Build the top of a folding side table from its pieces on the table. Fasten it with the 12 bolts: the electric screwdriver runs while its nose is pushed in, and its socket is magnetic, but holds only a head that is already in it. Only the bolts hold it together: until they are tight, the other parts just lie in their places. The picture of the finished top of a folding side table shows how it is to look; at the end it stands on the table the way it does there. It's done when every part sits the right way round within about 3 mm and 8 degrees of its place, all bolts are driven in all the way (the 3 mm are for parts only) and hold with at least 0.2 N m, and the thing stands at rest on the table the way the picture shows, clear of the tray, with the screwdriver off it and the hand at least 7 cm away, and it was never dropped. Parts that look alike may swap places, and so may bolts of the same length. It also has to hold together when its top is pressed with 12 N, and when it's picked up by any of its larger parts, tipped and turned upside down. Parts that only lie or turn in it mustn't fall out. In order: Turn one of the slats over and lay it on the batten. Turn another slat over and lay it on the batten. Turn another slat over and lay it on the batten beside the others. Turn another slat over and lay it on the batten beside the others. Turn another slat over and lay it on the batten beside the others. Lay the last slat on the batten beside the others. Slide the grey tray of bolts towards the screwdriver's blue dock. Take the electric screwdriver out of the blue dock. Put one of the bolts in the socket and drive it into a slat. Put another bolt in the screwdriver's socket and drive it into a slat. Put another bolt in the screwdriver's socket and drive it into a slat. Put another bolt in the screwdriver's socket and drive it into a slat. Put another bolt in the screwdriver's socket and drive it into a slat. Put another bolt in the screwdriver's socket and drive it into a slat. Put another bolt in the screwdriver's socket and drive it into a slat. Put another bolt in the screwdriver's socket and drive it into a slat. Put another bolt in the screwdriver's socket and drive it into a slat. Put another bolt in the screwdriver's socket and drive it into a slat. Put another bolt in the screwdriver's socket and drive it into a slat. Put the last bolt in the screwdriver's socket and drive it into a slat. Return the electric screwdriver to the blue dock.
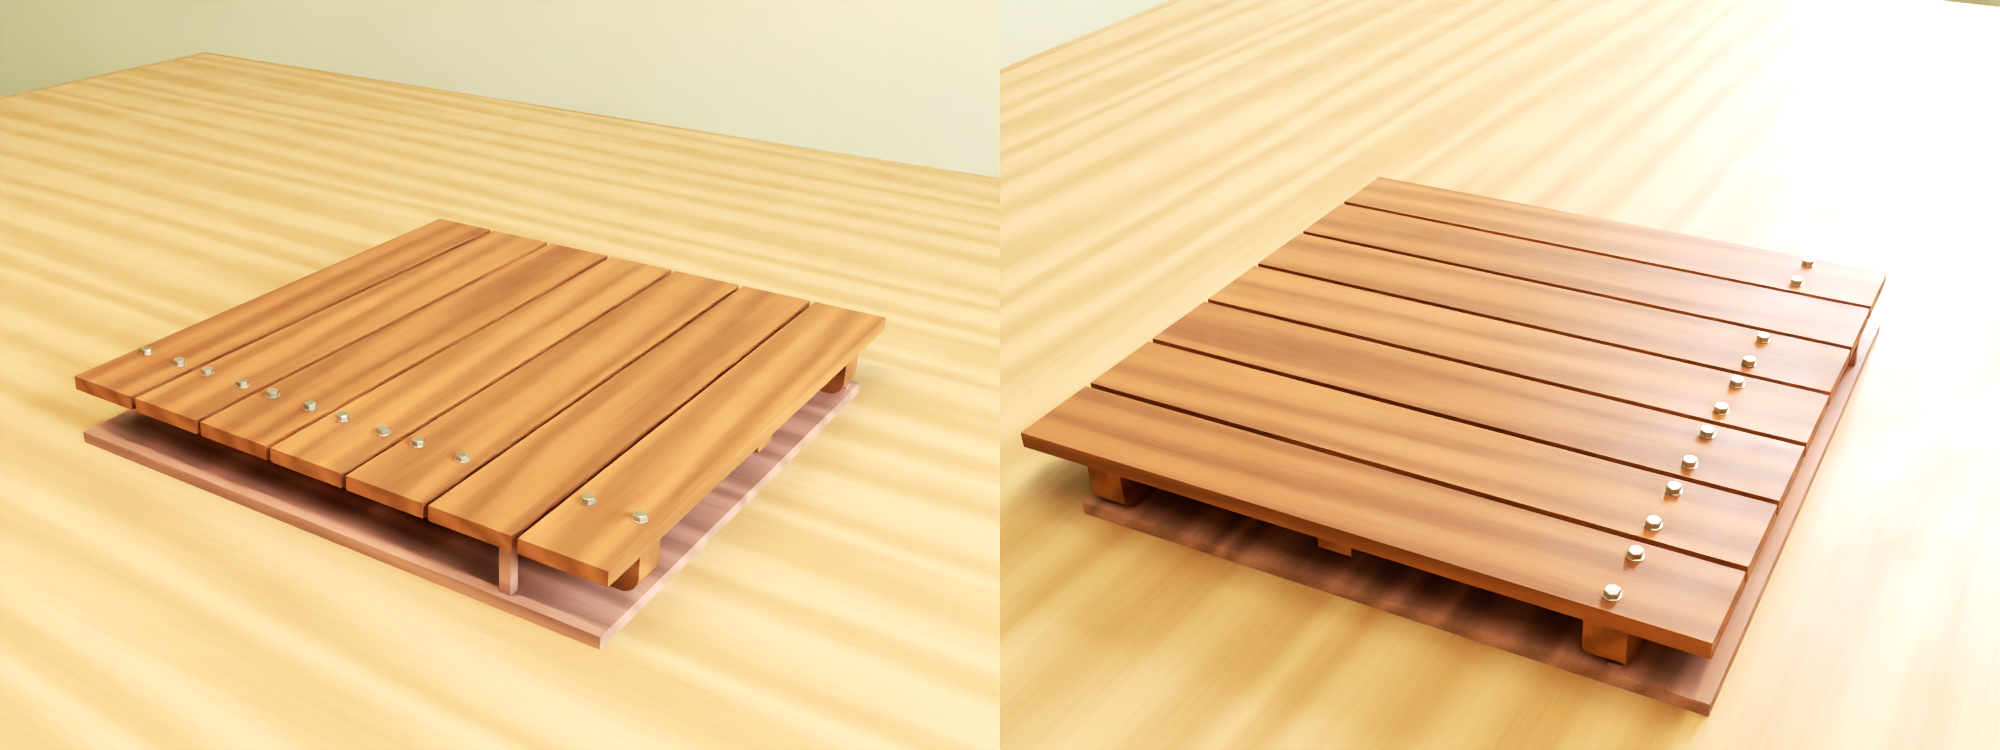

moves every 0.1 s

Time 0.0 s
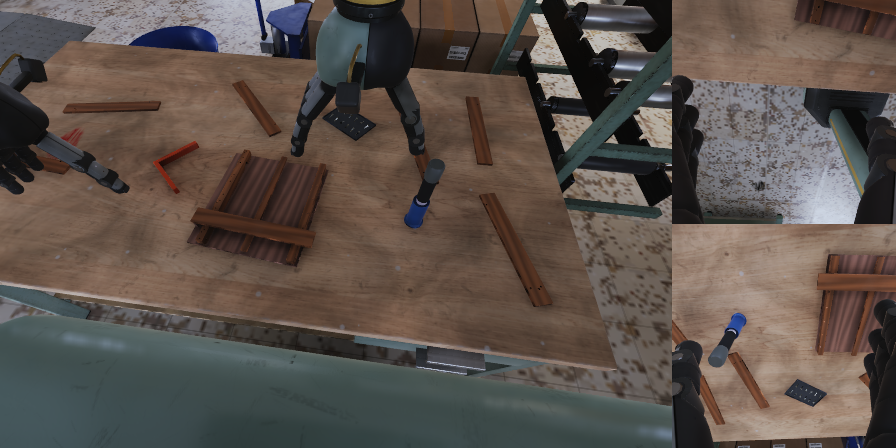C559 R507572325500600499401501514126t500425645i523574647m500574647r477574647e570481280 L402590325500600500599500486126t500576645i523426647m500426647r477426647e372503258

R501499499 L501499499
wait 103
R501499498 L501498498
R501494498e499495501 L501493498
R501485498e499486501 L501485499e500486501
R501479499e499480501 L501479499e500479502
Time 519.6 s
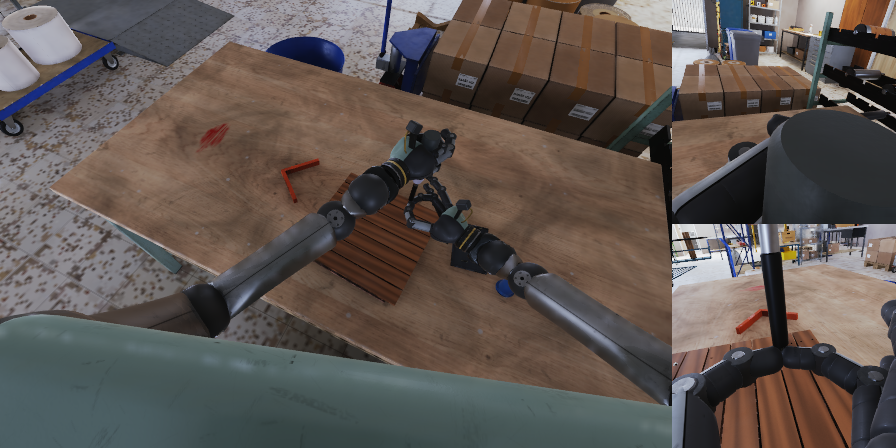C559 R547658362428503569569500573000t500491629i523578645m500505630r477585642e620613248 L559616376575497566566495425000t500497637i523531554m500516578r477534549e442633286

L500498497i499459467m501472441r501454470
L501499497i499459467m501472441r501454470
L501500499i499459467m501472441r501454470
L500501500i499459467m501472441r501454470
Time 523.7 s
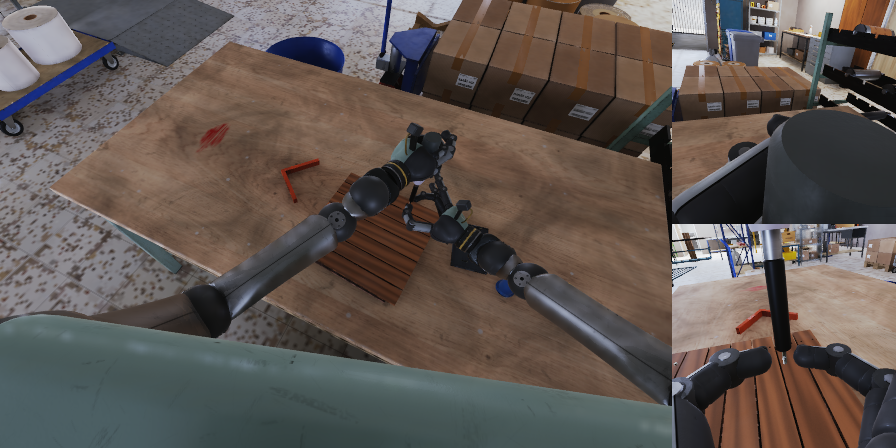C559 R547658362428503569569500573015t500482629i523599632m500514631r477599633e620613248 L560617376575496566565496425000t500497637i523531554m500516578r477534549e443633285

R507499491501500499500i500504496r500503497 L496489499i499459467m501472441r501454470
R514499484502500496500 L485494499i499459467m501472441r501454470
R520499480504499490500t500501500e518481490 L473503498i499459467m501472441r501454470
R519501483510497478500 L462511498i499459467m501472441r501454470
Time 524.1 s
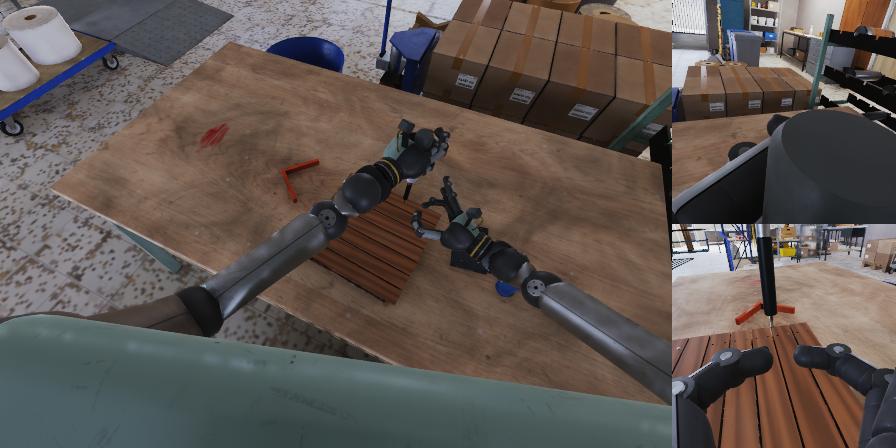C559 R553658356428506569568493573014t500483629i523599632m500515631r477602629e625609243 L554616376575496566566496425000t500497637i523531554m500516578r477534549e438633284

R515503489516495467500i500503497m500499500 L454516499i499459467m501472441r501454470e462500491
R512505492517492463500i500502498 L451520500i499459467m501472441r501454470
R511505494517490462500i500503497 L451520500i499459467m501472441r501454470
R512505494517487462500t500501500i500503498 L451520499500499500500i499459467m501472441r501454470e463495487
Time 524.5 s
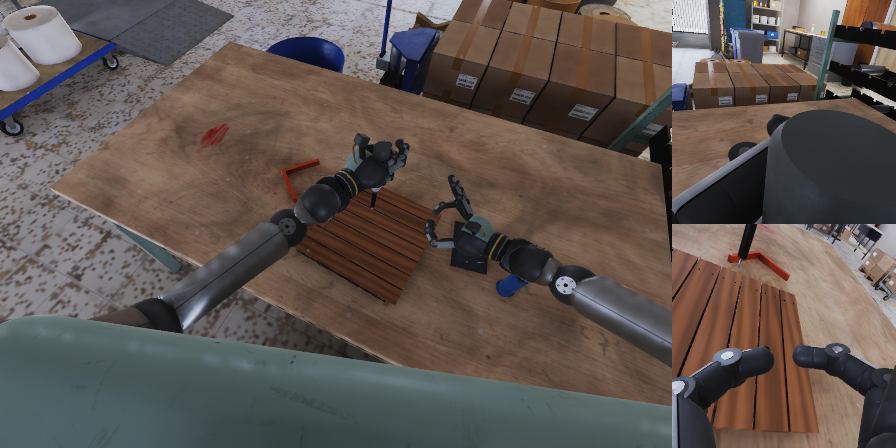C559 R560661352430528565543444571012t500484629i523598633m500514631r477602629e633597244 L534624376575497566566496425000t500497637i523531554m500516578r477534549e421633279

R511505493515485464500t500500499i500504496 L452519499i499459467m501472441r501454470
R512504494515483464500t500501500 L453520499i499459467m501472441r501454470
R510504494515481464500t500499500 L456519499i499459467m501472441r501454470
R511505494514478465500t500501500 L462519499i499459467m501472441r501454470
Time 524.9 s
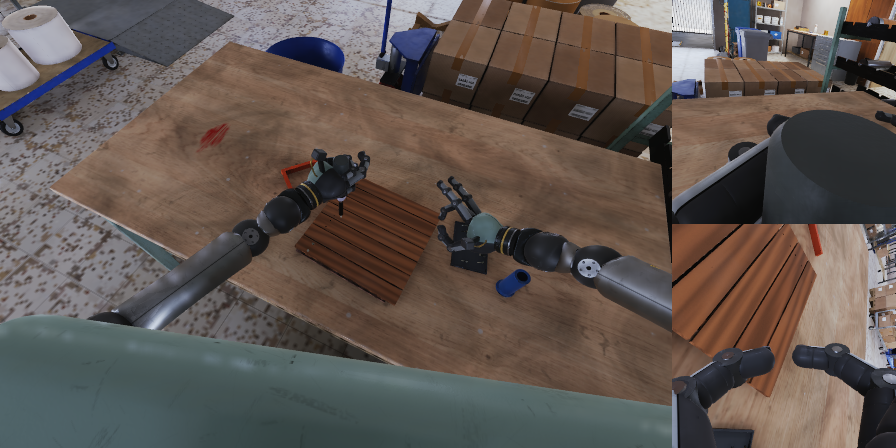C559 R565664350436551558488419558012t500484629i523602630m500514631r477602629e637588247 L514633376575496566566496425000t500497637i523531554m500516578r477534549e407630273

R511505493512476467500m500499500 L470518499i499459467m501472441r501454470
R511505494511474468500t500502499i500499501m500497498r500499501 L482519499i499459467m501472441r501454470
R510505494511473469500t500504499i500496503m500494497r500495504e500488517 L494518499i499459467m501472441r501454470e501500500
R511506494510471469500t500501500i500501500m500500501r500501500 L499514499i499459467m501472441r501454470
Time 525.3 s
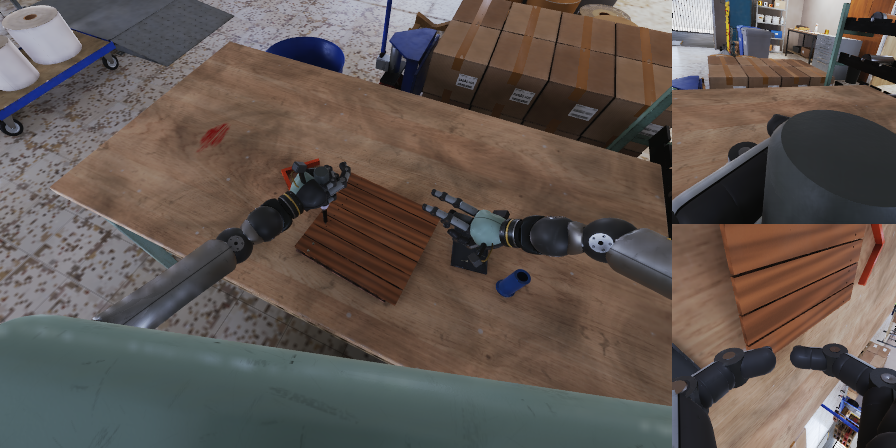C559 R570667347446570546434431528008t500485628i523601630m500511629r477601630e639582252 L506642376575496566566496425000t500497637i523531554m500516578r477534549e403629270

R512506494508469471500t500501501m500501502 L500507500i499459467m501472441r501454470
R511505494506468473500m500502502 L499503499i499459467m501472441r501454470
R510505494505467474500t500499500 L499501499i499459467m501472441r501454470
R509505494504465476500t500501500 L499501499i499459467m501472441r501454470
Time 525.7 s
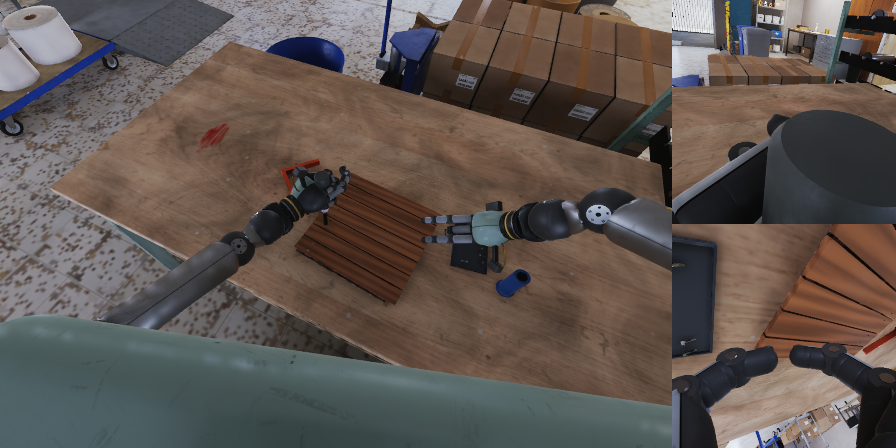C559 R576670344460586532408464482008t500486629i523603629m500512631r477603629e637579260 L505644376575496566566496425000t500497637i523531554m500516578r477534549e404629270

R510505495503464477500 L500501500i499459467m501472441r501454470
R510506494501463478500 L501500501i499459467m501472441r501454470
R510507494499462480500m500499499e487492532 L502499501i499459467m501472441r501454470
R509506494497461482500m500499500 L499499500i499459467m501472441r501454470
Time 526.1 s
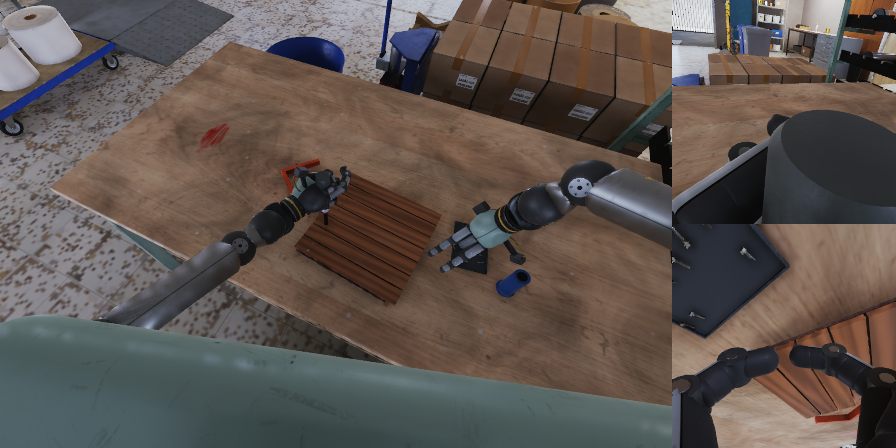C559 R581674342476596516426493433007t500487629i523603629m500512631r477603629e633576271 L506645376575496566566496425000t500497637i523531554m500516578r477534549e404629270

R510506495496461483500 L496499498i499459467m501472441r501454470
R509506495495462485500 L499498496i499459467m501472441r501454470
R509508494493465488500m500499500 L502498497i499459467m501472441r501454470
R507515495493472491500t500501500 L502499501i499459467m501472441r501454470
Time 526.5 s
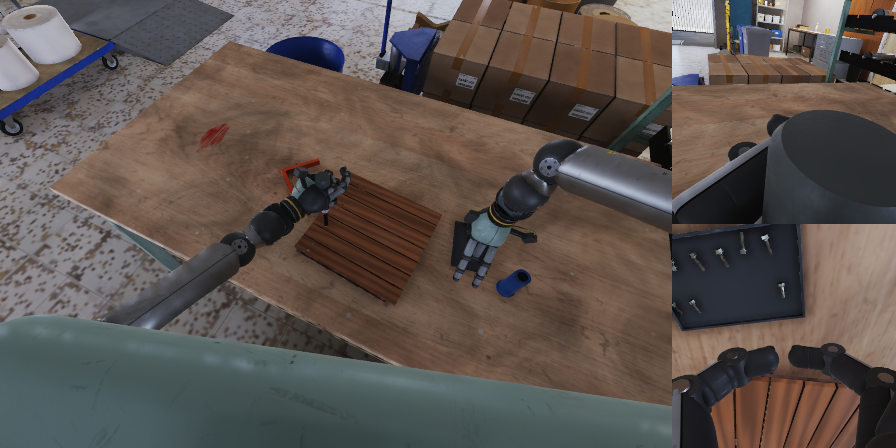C559 R586677339493600500473498404006t500487629i523603629m500511631r477603629e626574283 L506645375575496566566496425000t500497637i523531554m500516578r477534549e404629269

R504522496495481494500 L499499503i499459467m501472441r501454470
R502523497498489497500 L497498499i499459467m501472441r501454470
R500520498 L497498496i499459467m501472441r501454470
R499514498 L501499497i499459467m501472441r501454470
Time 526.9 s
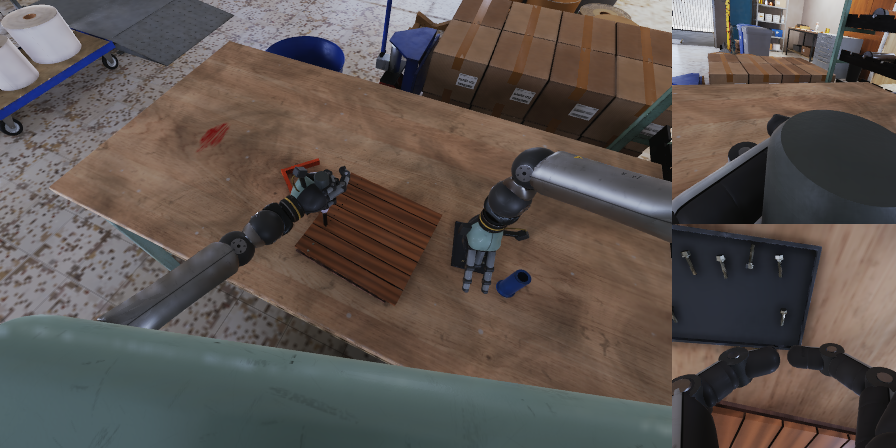C559 R587685338499600494492494401005t500488629i523603629m500510631r477603629e621578287 L505645376575496566566496425000t500497637i523531554m500516578r477534549e404629269

R499507499 L504499499i499459467m501472441r501454470
L502499500i499459467m501472441r501454470
R500500500 L499500500i499459467m501472441r501454470
Li499459467m501472441r501454470
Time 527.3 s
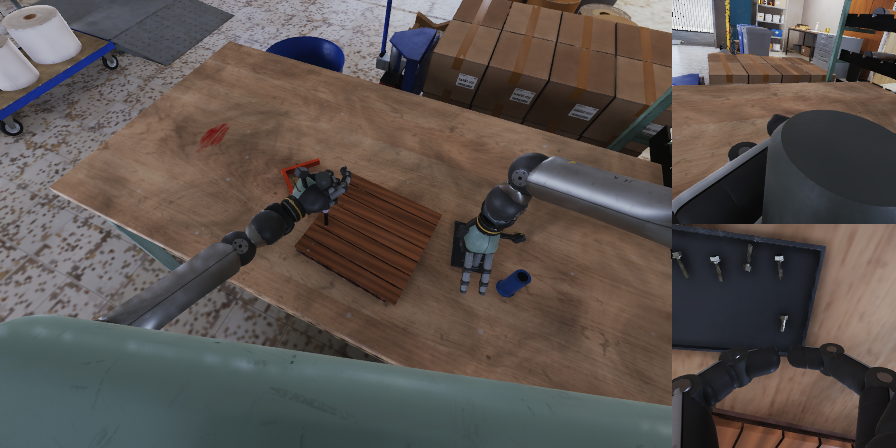C559 R587689338499600495491495401004t500488629i523603629m500510631r477603629e621579288 L506645376575496566566496425000t500497637i523531554m500516578r477534549e404630270

Li499459467m501472441r501454470
Li499459467m501472441r501454470
Li499459467m501472441r501454470
Li499459467m501472441r501454470
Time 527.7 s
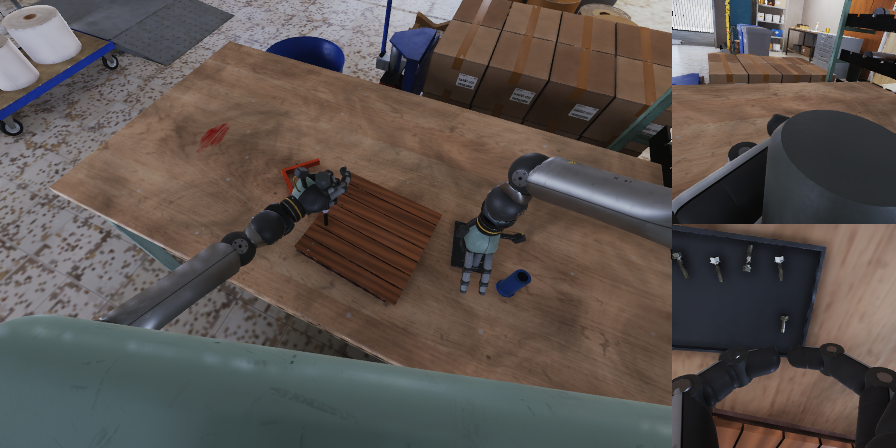C559 R587689338499600495491495401004t500488629i523603629m500510631r477603629e621579288 L506645376575496566566496425000t500497637i523531554m500516578r477534549e404630270

Li499459467m501472441r501454470
Li499459467m501472441r501454470
Li499459467m501472441r501454470
Li499459467m501472441r501454470
Li499459467m501472441r501454470
Li499459467m501472441r501454470
Li499459467m501472441r501454470
Li499459467m501472441r501454470
Li499459467m501472441r501454470
Li499459467m501472441r501454470
Li499459467m501472441r501454470
Li499459467m501472441r501454470
Li499459467m501472441r501454470
Li499459467m501472441r501454470
Li499459467m501472441r501454470
Li499459467m501472441r501454470
Li499459467m501472441r501454470
L499500499i499459467m501472441r501454470
L499503499i499459467m501472441r501454470
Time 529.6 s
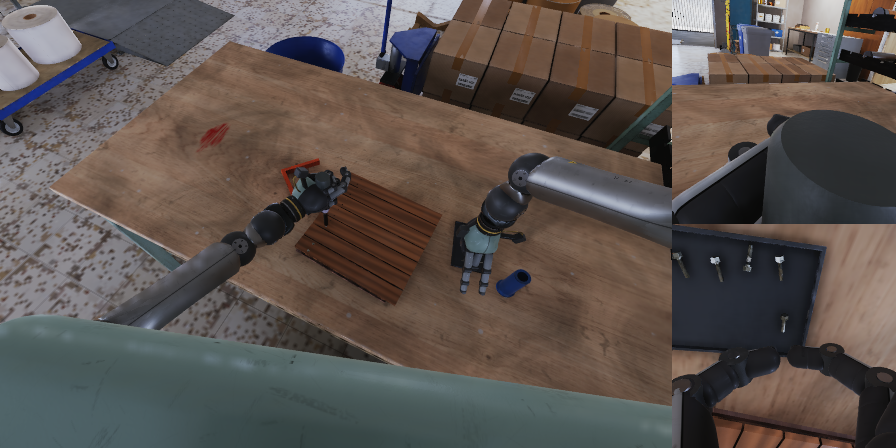C559 R587689338499600495491495401004t500488629i523603629m500510631r477603629e621579288 L506645376575496566566496425000t500497637i523531554m500516578r477534549e404630270

L499506499i499459467m501472441r501454470
L499508499i499459467m501472441r501454470
L500510499i499459467m501472441r501454470
L500508500i499459467m501472441r501454470
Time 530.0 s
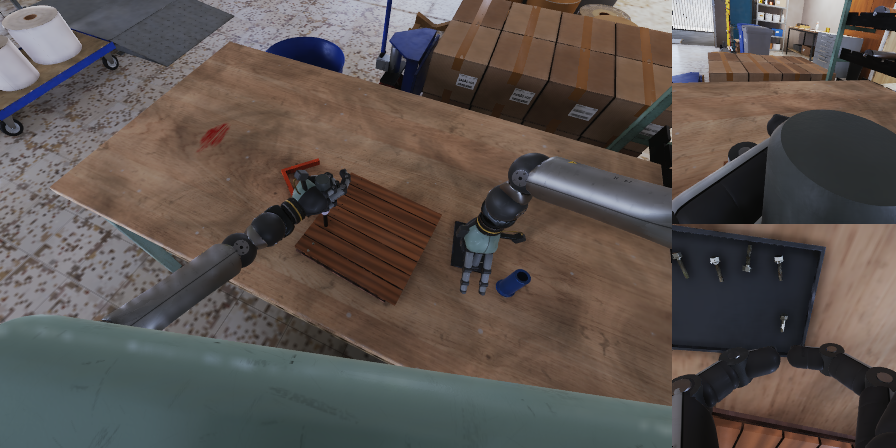C559 R587689339499600495491495401004t500488629i523603629m500510631r477603629e621579288 L506648376575496566566496425000t500497637i523531554m500516578r477534549e405630270

L501505500i499459467m501472441r501454470
L500505500i499459467m501472441r501454470
Li499459467m501472441r501454470
Li499459467m501472441r501454470
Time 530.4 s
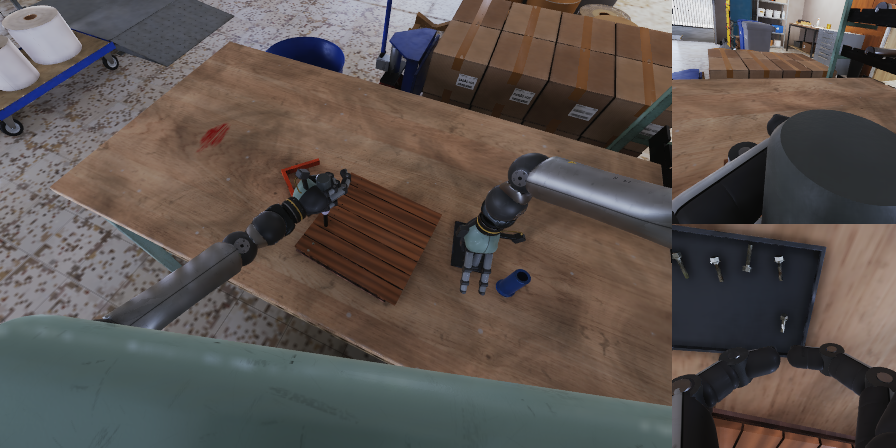C559 R587689339499600495491495401004t500488629i523603629m500510631r477603629e621579288 L506648377575498567566496425000t500497637i523531554m500516578r477534549e405630270

Li499459467m501472441r501454470
Li499459467m501472441r501454470
Li499459467m501472441r501454470
Li499459467m501472441r501454470
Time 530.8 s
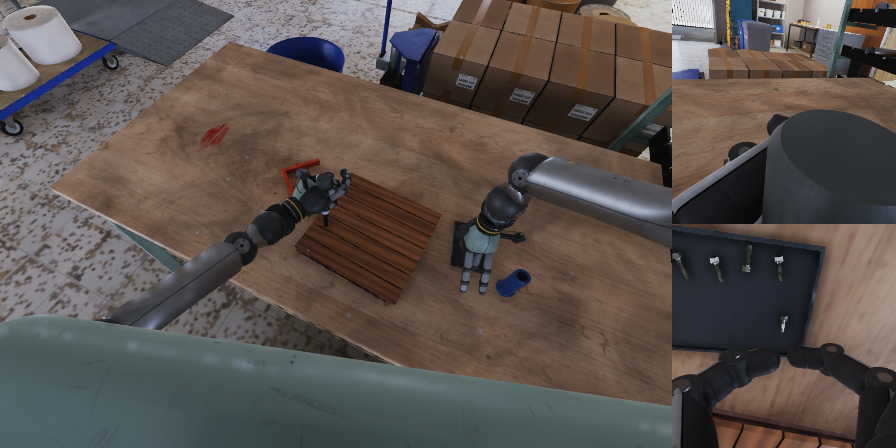C559 R587689339499600495491495401004t500488629i523603629m500510631r477603629e621579288 L506648377575498567566495425000t500497637i523531554m500516578r477534549e405630270

Li499459467m501472441r501454470
Li499459467m501472441r501454470e518511486
Li499459467m501472441r501454470
R500501499499501500500 Li499459467m501472441r501454470
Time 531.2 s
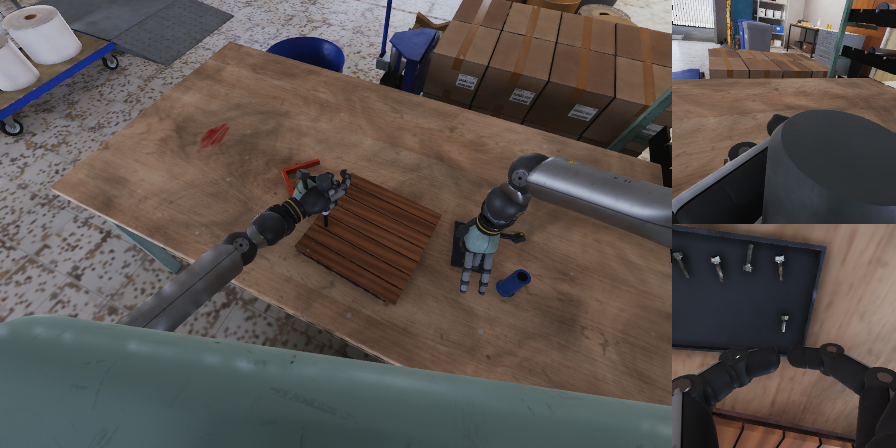C559 R587689339499600495491495401004t500488629i523603629m500510631r477603629e621579288 L506648377575498567567495425000t500497637i523531554m500516578r477534549e409633267

R500502499499503500500 Li499459467m501472441r501454470
R500503499498505500500 L499505499i499459467m501472441r501454470
R501504498498506500500 Li499459467m501472441r501454470
R502504498498506500500 Li499459467m501472441r501454470
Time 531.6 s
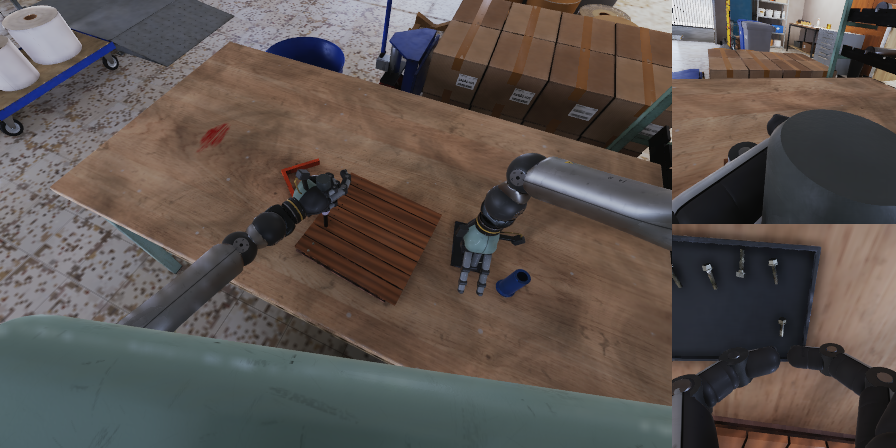C559 R588690338498600492485492401004t500488629i523603629m500510631r477603629e619580289 L506649377575498567566496425000t500497637i523531554m500516578r477534549e409633267

R502504498498506500500 Li499459467m501472441r501454470
R501504498498506500500 Li499459467m501472441r501454470
R500505498498505500500 Li499459467m501472441r501454470
R501505499498503500500 Li499459467m501472441r501454470
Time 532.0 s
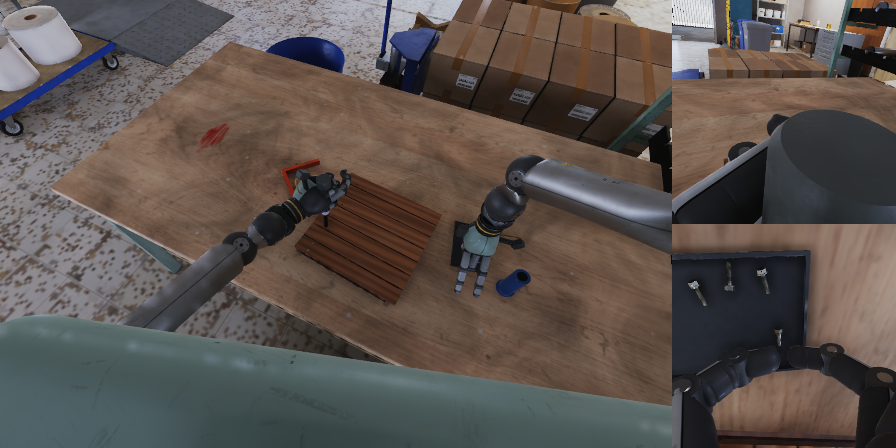C559 R588692338497599490477490403004t500488629i523603629m500510631r477603629e618582290 L506649377575498567566496425000t500497637i523531554m500516578r477534549e409633267

R501504499499503500500 Li499459467m501472441r501454470
R501504499 Li499459467m501472441r501454470
R500504499 L499504498i499459467m501472441r501454470
R499504499 Li499459467m501472441r501454470
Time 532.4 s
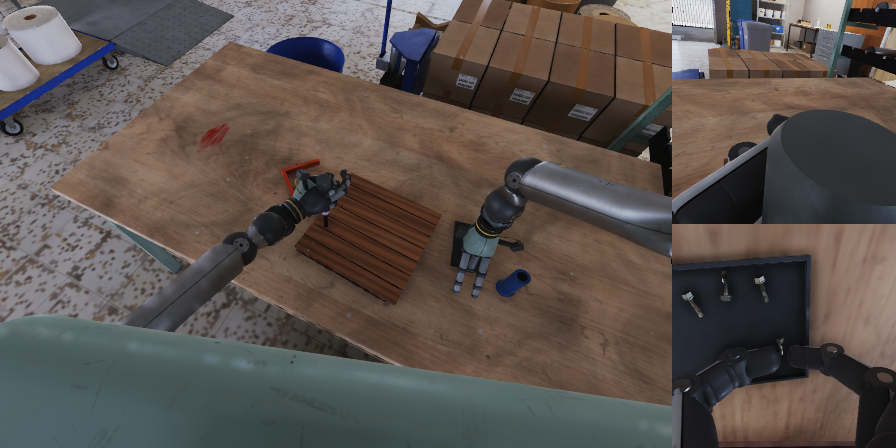C559 R589694338497599489474488404004t500488629i523603629m500510631r477603629e617583290 L506649377575498567566496425000t500497637i523531554m500516578r477534549e409633267

Li499459467m501472441r501454470
R499501500 Li499459467m501472441r501454470
R500501500 Li499459467m501472441r501454470
R500502499 L500505499i499459467m501472441r501454470
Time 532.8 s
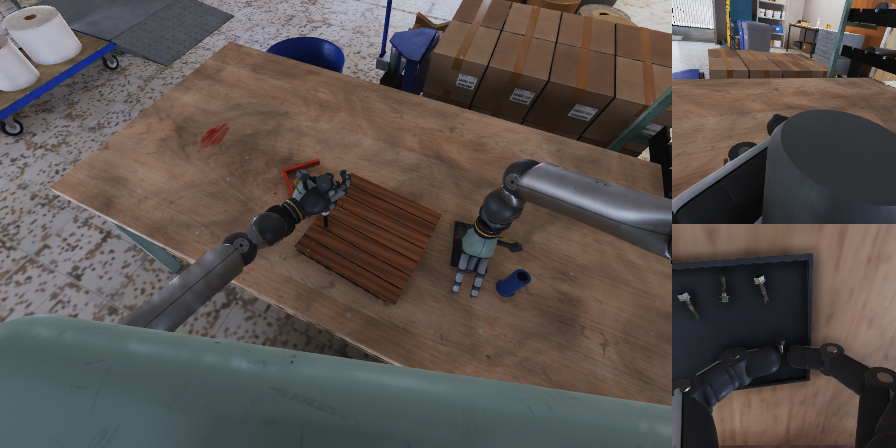C559 R589696338497599489474488404004t500488629i523603629m500510631r477603629e617584290 L506649377575498567566496425000t500497637i523531554m500516578r477534549e409633267

R500502499 Li499459467m501472441r501454470
R500499499 Li499459467m501472441r501454470
Rt500499501 Li499459467m501472441r501454470
Li499459467m501472441r501454470
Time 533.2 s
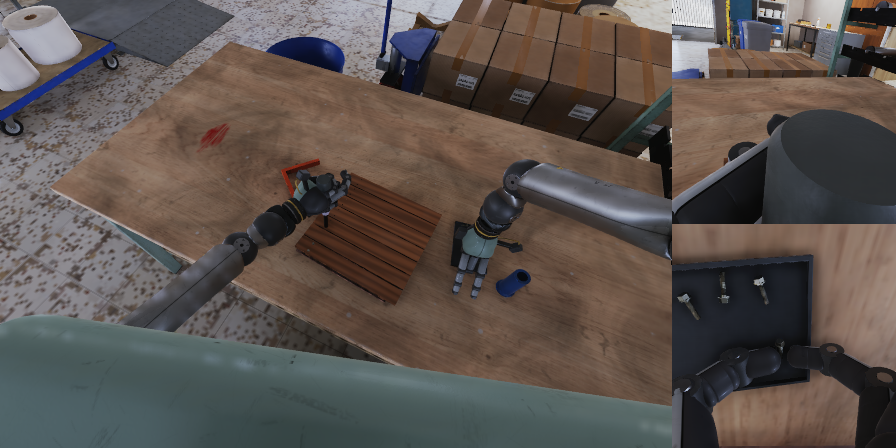C559 R589696338497599489474488404004t500488628i523603629m500510631r477603629e617584290 L506649377575498567566496425000t500497637i523531554m500516578r477534549e410633267

L499503498i499459467m501472441r501454470
Li499459467m501472441r501454470
Li499459467m501472441r501454470
Rt500499501 Li499459467m501472441r501454470
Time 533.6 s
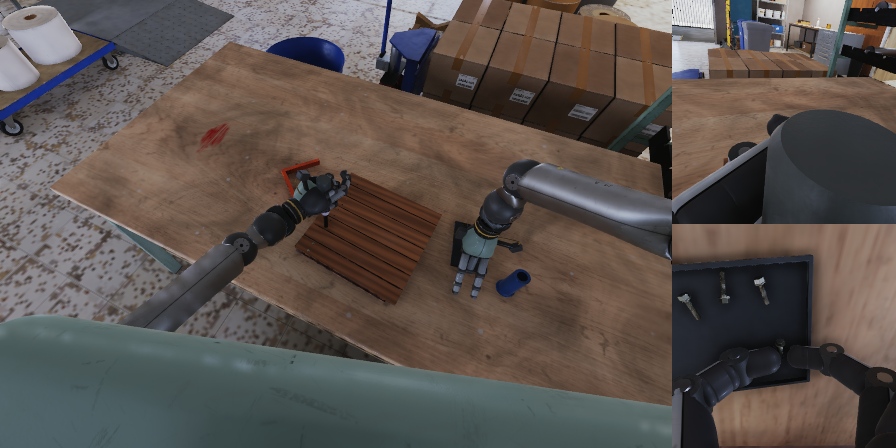C559 R589696338497599489474488404004t500488629i523603629m500510631r477603629e617584290 L506649377575498567566496425000t500497637i523531554m500516578r477534549e409633267

R499500499 Li499459467m501472441r501454470
R499501499 L499504499i499459467m501472441r501454470
Li499459467m501472441r501454470
Li499459467m501472441r501454470
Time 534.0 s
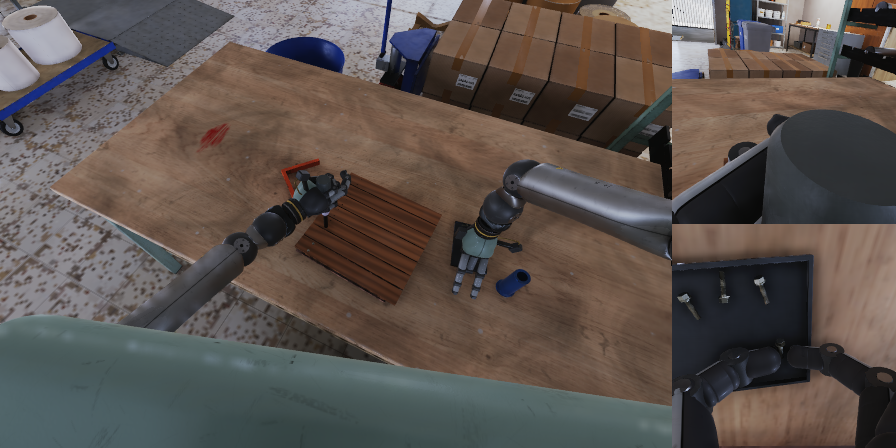C559 R589696338497599489474488404004t500488628i523603629m500510631r477603629e617584290 L506649377575498567566496425000t500497637i523531554m500516578r477534549e410633267

Rt500502501m500497500 Li499459467m501472441r501454470
Rt500504501m500495500 L500504499i499459467m501472441r501454470
Rm500495500 Li499459467m501472441r501454470
Rt500504500m500496500 L499504498i499459467m501472441r501454470
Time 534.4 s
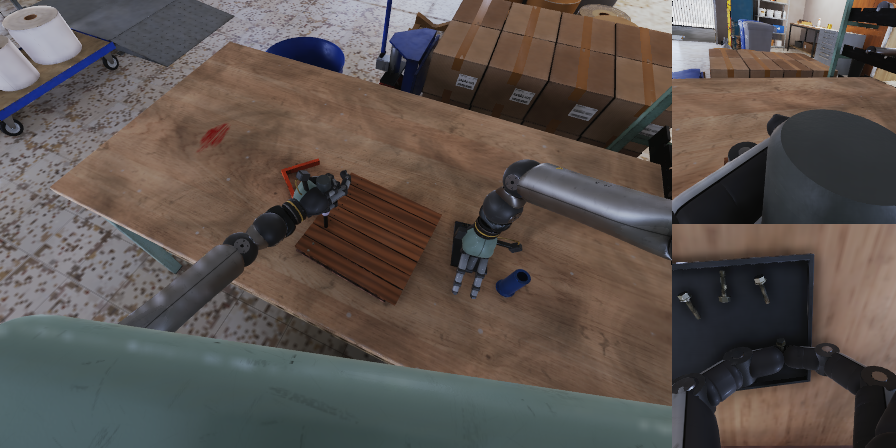C559 R589696338497599489474489404000t500491629i523603629m500507631r477603629e617584290 L506649377574498567567496426000t500497637i523531554m500516578r477534549e410633267

R500500499t500500499m500498499r500499501 Li499459467m501472441r501454470
Rt500502498i500497503m500495496r500496504 Li499459467m501472441r501454470
Rt500503498i500494505m500493496r500494505 Li499459467m501472441r501454470
Rt500503498i500494505r500494505 Li499459467m501472441r501454470
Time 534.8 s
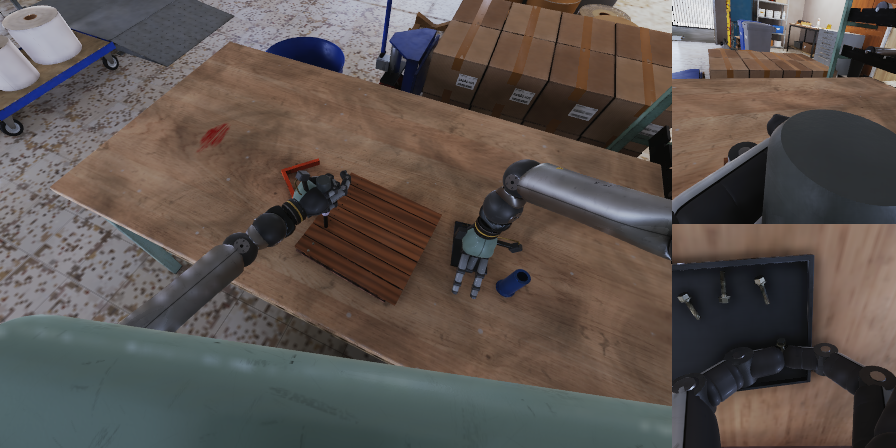C559 R589696338497599489474488404000t500491628i523601631m500506631r477600631e617584290 L506649377575498567567496425000t500497637i523531554m500516578r477534549e410633267

Ri500494505r500494505 Li499459467m501472441r501454470
Ri500494505r500494505e498507498 L500505499i499459467m501472441r501454470
Ri500494505r500494505 Li499459467m501472441r501454470
Ri500494505r500494504 Li499459467m501472441r501454470
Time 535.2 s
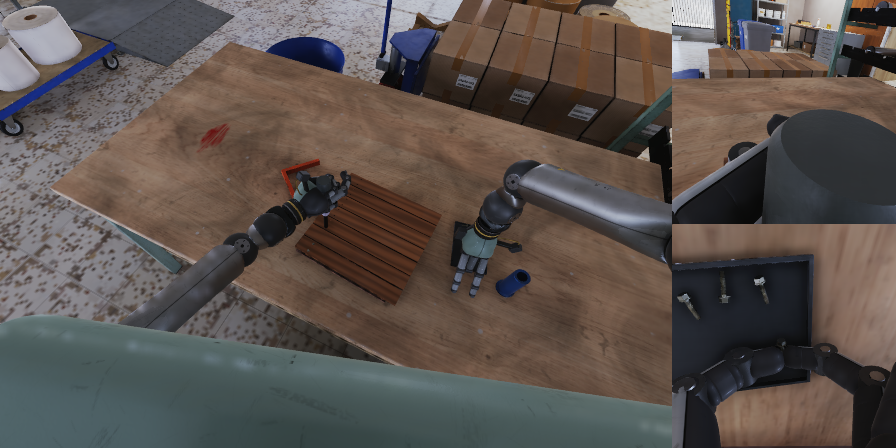C559 R589696338497599489474488404000t500491628i523595636m500506631r477594636e617586289 L506650377575498567566496425000t500497637i523531554m500516578r477534549e410633267

Rr500496503 L499504499i499459467m501472441r501454470
R499500500i500497502r500497502 Li499459467m501472441r501454470
R500501502r500497502 Li499459467m501472441r501454470
R500501503m500493496r500499501 Li499459467m501472441r501454470
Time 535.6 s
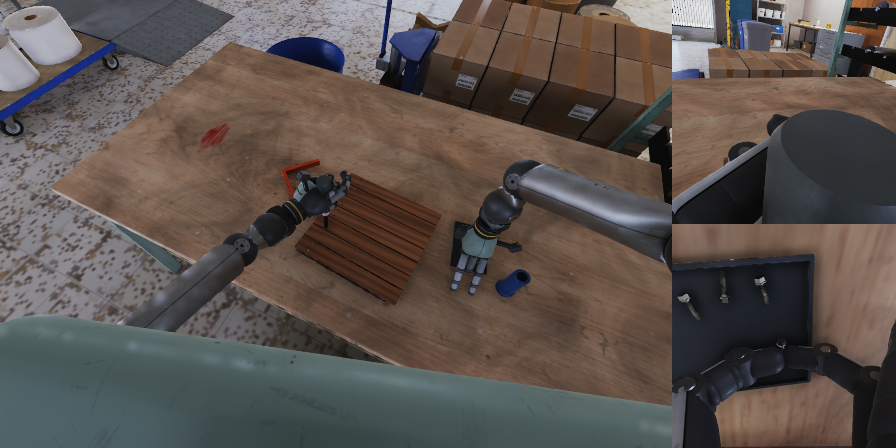C559 R589696338497599489474488404000t500491628i523587641m500506631r477589640e616586290 L506650377575498567566496425000t500497637i523531554m500516578r477534549e410633267

R501500503r500499500 Li499459467m501472441r501454470
R501500502t500502499i500501499m500496498 Li499459467m501472441r501454470
Rt500501500i500501500m500499500 Li499459467m501472441r501454470
Rt500499500m500501500r500504498 Li499459467m501472441r501454470
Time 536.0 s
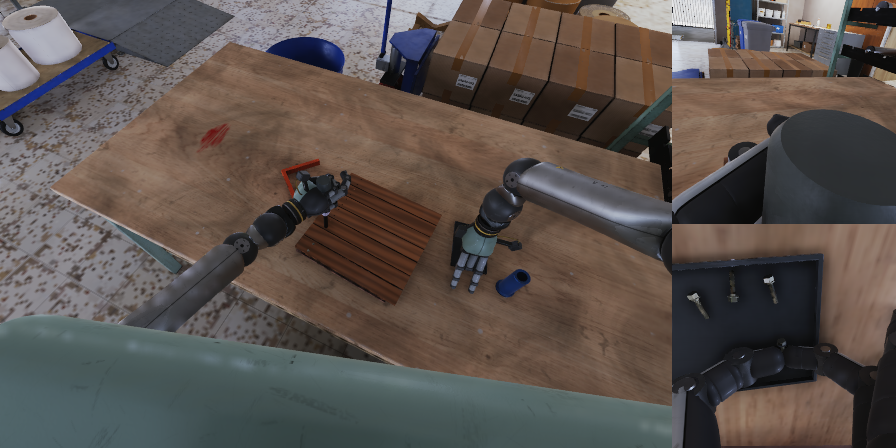C559 R589696339497599489474488404000t500491628i523586642m500506631r477584643e616586290 L506650377575498567566496425000t500497637i523531554m500516578r477534549e410633267

Rr500505497 Li499459467m501472441r501454470
Rt500498500m500501500 Li499459467m501472441r501454470
Rt500498500i500499501m500502500r500503498 Li499459467m501472441r501454470
Rt500496501m500502500 Li499459467m501472441r501454470
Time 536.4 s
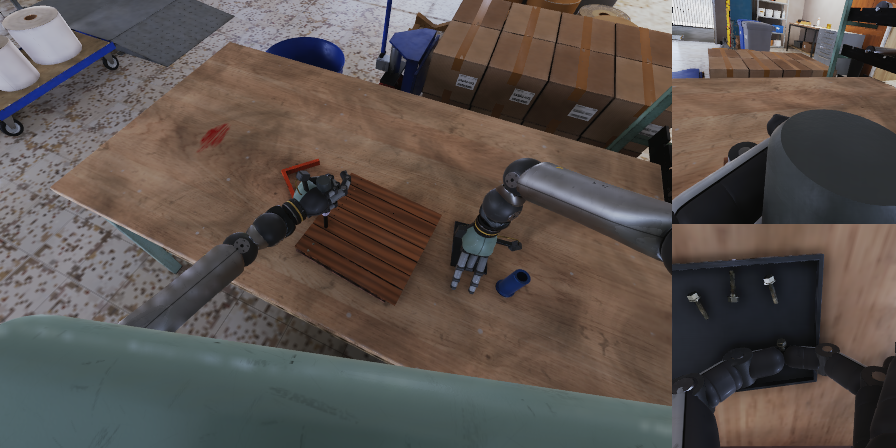C559 R589696339497599489474488404000t500491628i523587641m500507631r477587641e616586290 L506650377575498567566496425000t500497637i523531554m500516578r477534549e410633267

Rt500496501i500499501m500502500 Li499459467m501472441r501454470
Rt500496501i500501500 Li499459467m501472441r501454470
Rt500496501 Li499459467m501472441r501454470
Li499459467m501472441r501454470
Li499459467m501472441r501454470
Li499459467m501472441r501454470
Li499459467m501472441r501454470
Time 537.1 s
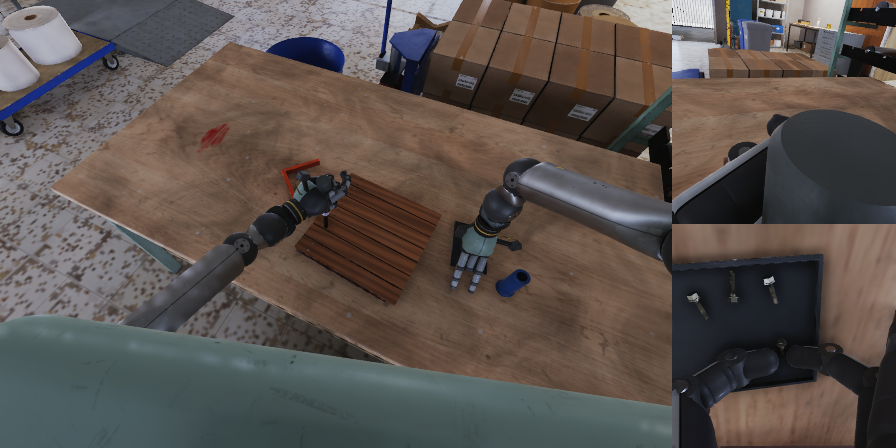C559 R589696339497599489474488404005t500487628i523586642m500509631r477586642e616586290 L506650377575498567566496425000t500497637i523531554m500516578r477534549e410633267

Rt500502502i500516487m500496500r500517487 Li499459467m501472441r501454470
Rt500504501m500495499 Li499459467m501472441r501454470
Rt500504501 Li499459467m501472441r501454470
R499501499t500504501m500497500 Li499459467m501472441r501454470
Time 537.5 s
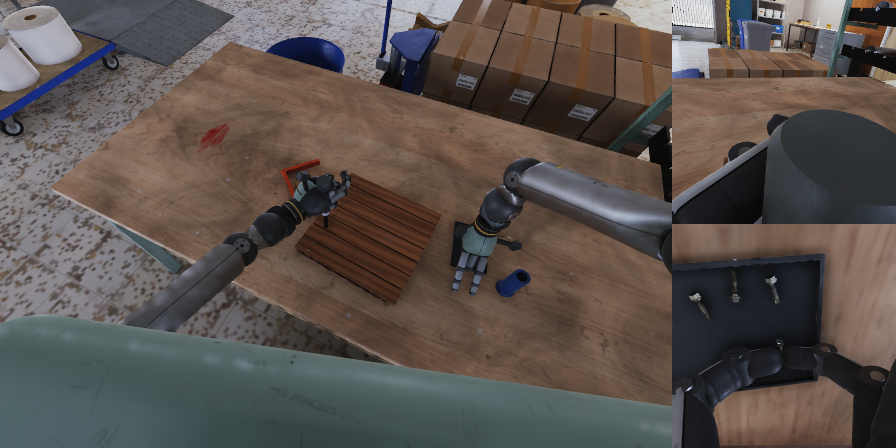C559 R589696339497599489474488404000t500490628i523596634m500506631r477601631e616586290 L506650377575498567566496425000t500497637i523531554m500516578r477534549e410633267

Rt500504501 Li499459467m501472441r501454470
Rt500499500m500499499 Li499459467m501472441r501454470
Rt500500499i500504497m500495497r500499501 Li499459467m501472441r501454470
Rt500501498i500499500m500493495r500494505 Li499459467m501472441r501454470
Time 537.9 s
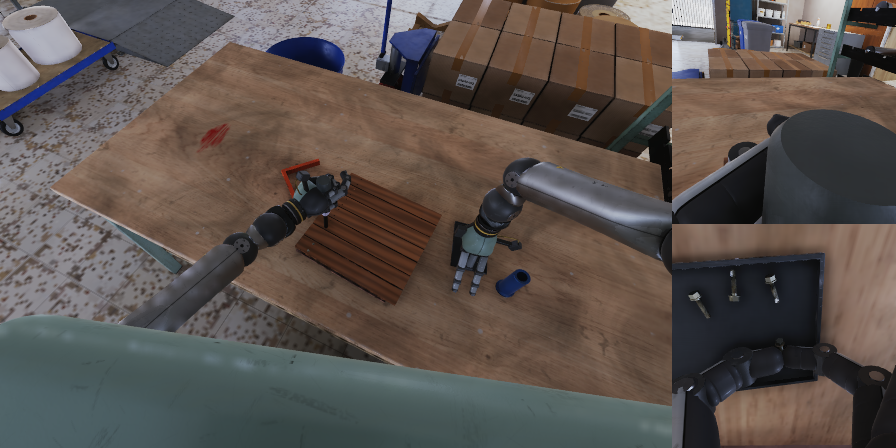C559 R589696339497599489474488404000t500490628i523599633m500505631r477602630e616586290 L506650377575498567566496425000t500497637i523531554m500516578r477534549e410633267

Ri500496503r500492507 Li499459467m501472441r501454470
Rt500503499i500494505e497514495 Li499459467m501472441r501454470
Ri500493505m500494497r500494505 Li499459467m501472441r501454470
Ri500493505r500493505 Li499459467m501472441r501454470
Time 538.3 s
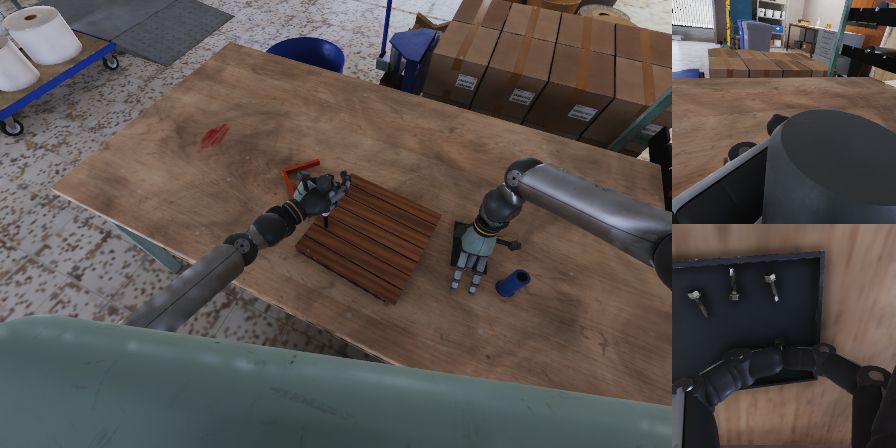C559 R589696339497599489474488404000t500490628i523592638m500505630r477594636e615589289 L506650377575498567566496425000t500497637i523531554m500516578r477534549e410633267

Ri500494504 Li499459467m501472441r501454470
Ri500494504 Li499459467m501472441r501454470
Rr500497502 Li499459467m501472441r501454470
Rr500497502 Li499459467m501472441r501454470
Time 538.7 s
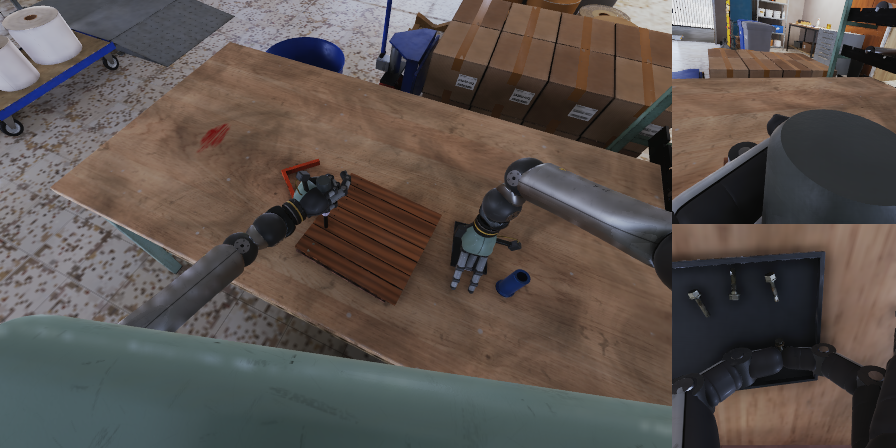C559 R589696339497599489474488404000t500490628i523586642m500505630r477589640e615589289 L506650377575498567566496425000t500497637i523531554m500516578r477534549e410633267

Rr500497502 Li499459467m501472441r501454470
Li499459467m501472441r501454470
Li499459467m501472441r501454470
Li499459467m501472441r501454470
Li499459467m501472441r501454470
Li499459467m501472441r501454470
Li499459467m501472441r501454470
R500499499 Li499459467m501472441r501454470
R500494499 L499502499i499459467m501472441r501454470
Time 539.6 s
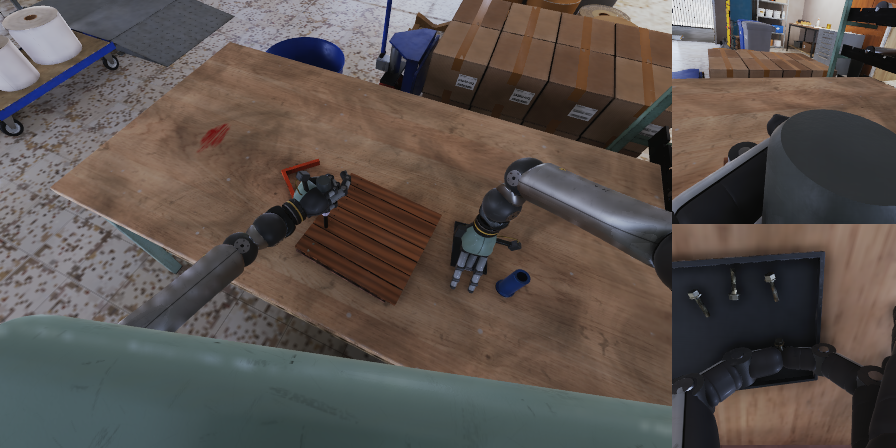C559 R589696339497599489474488404000t500490628i523585642m500505630r477587642e615589289 L506650377575498567566496425000t500497637i523531554m500516578r477534549e410633267

R501487499 L499499499i499459467m501472441r501454470
R500479500 L500495498i499459467m501472441r501454470
R498474500500505502500 L500490498i499459467m501472441r501454470
R494472502502516506500 L500483499i499459467m501472441r501454470
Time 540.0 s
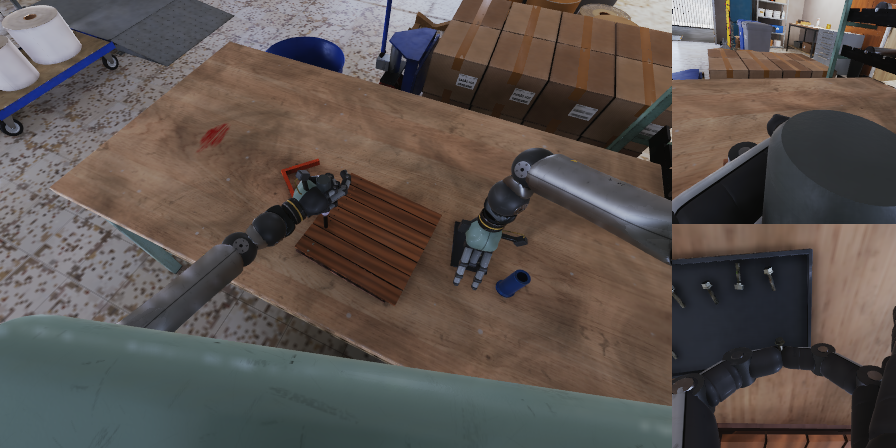C559 R589688339496599489471488405000t500490628i523585642m500504630r477587642e619585286 L506648376575497566566496425000t500497637i523531554m500516578r477534549e409633266

R490475503503527509500t500503498 L503477498i499459467m501472441r501454470
R489482504502534512500 L509477497i499459467m501472441r501454470
R487486506501538514500 L515476498i499459467m501472441r501454470
R487489506499538516500 L521480499i499459467m501472441r501454470
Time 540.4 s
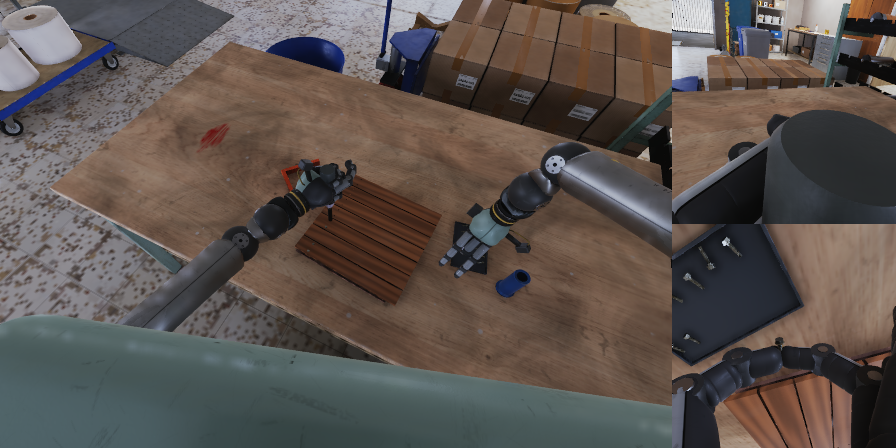C559 R584680342476597499433483428000t500490628i523585642m500504630r477587642e625585278 L510638376575496566566496425000t500497637i523531554m500516578r477534549e410633267

R487489506497538518500m500495497 L525482499i499459467m501472441r501454470
R487490506495537519500 L526484499i499459467m501472441r501454470
R486489506493536520500 L525484499i499459467m501472441r501454470
R486489506491535521500 L526483499i499459467m501472441r501454470e517504511
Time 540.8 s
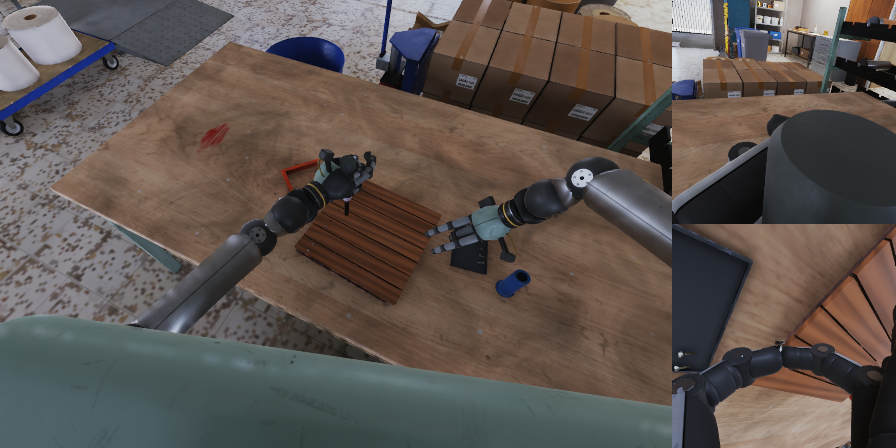C559 R577675345453588512413457476000t500490628i523585642m500504630r477587642e629589268 L521631376575496566566496425000t500497637i523531554m500516578r477534549e417635270

R486490506489533521500 L526484498i499459467m501472441r501454470
R486490506487532523500 L526484499i499459467m501472441r501454470
R486490506486531524500e500511485 L525484499i499459467m501472441r501454470
R487491506484529525500 L525483498i499459467m501472441r501454470
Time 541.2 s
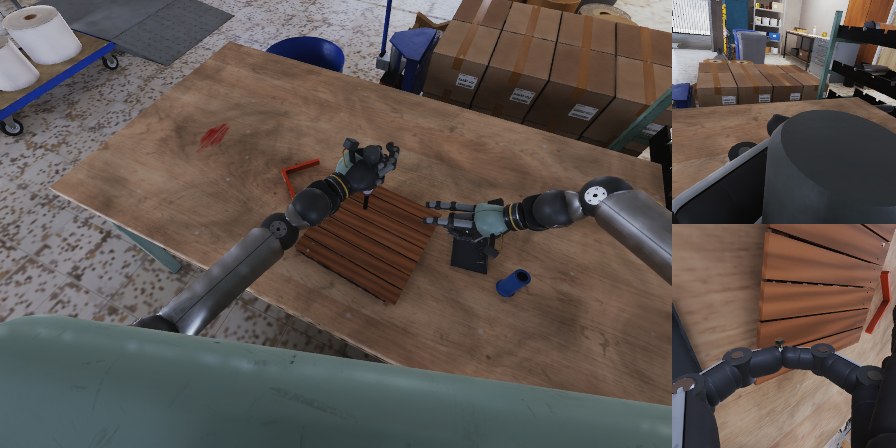C559 R571670349435572524433431526000t500490628i523585642m500504630r477587642e630594261 L533625376575496566566496425000t500497637i523531554m500516578r477534549e425636273

R486490507483527526500 L525482498i499459467m501472441r501454470
R485490507482525527500 L525484498500499501500i499459467m501472441r501454470
R485490506480523528500 L524484499i499459467m501472441r501454470
R485490506478521529500 L523484499i499459467m501472441r501454470e519498512
